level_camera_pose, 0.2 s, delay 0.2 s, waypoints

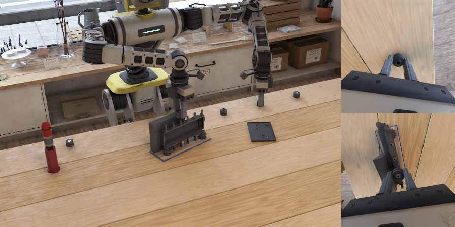R 6 835 1550, 0 100 0, 62 0 -78, 29. L 364 973 1885, -1 100 1, 16 -1 99, 29. Base. Camera 1752, -2 47 88, 100 4 0
R501709637500600500562500422029 L591743721499600501516499599029 B500500500

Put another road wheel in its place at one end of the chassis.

R501712638500600500566500424019 L591743721499600500516500599000
